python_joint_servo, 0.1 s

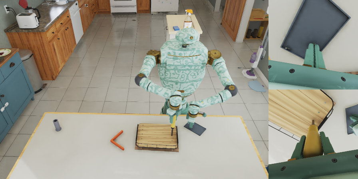R joints 94 21 -91 80 120 -105 47, 541 -93 200, 0 1 -100, -71 70 0, 34. L joints 75 21 -101 94 93 -88 -5, 424 65 21, 0 0 -100, 94 -33 0, 2. Torso joints 321. Base. Camera 1642 -248 1305, -79 -8 -60, -7 100 -4
right.servo_j([1.645, 0.369, -1.586, 1.401, 2.103, -1.838, 0.824])
right.gripper.move(0.034)
left.servo_j([1.315, 0.368, -1.760, 1.648, 1.617, -1.532, -0.085])
left.gripper.move(0.002)
torso.move(0.321)
base.move(0.000, 0.000, 0.000)

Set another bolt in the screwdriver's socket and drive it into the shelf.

right.servo_j([1.636, 0.369, -1.589, 1.399, 2.090, -1.832, 0.820])
right.gripper.move(0.000)
left.servo_j([1.351, 0.394, -1.754, 1.731, 1.567, -1.542, -0.091])
left.gripper.move(0.003)
